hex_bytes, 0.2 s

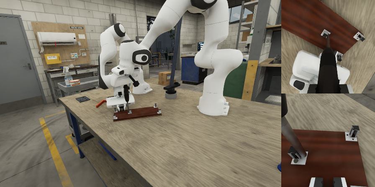R -158 377 856, 17 55 -82, -98 0 -20, 14. L -108 216 816, -15 97 18, -74 0 -67, 28. Camera 1168, -2 30 95, 100 7 0

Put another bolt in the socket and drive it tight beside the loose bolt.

800800800800800800D3E8017FD808800800800FFD
